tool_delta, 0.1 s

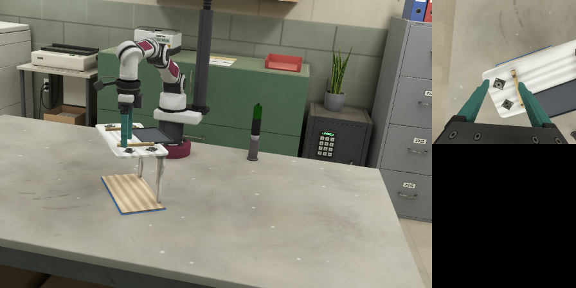R -220 445 1298, 0 100 0, 0 0 100, 65. Camera 669, 3 32 95, 100 -9 0

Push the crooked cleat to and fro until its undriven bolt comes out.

R500500500500500556494
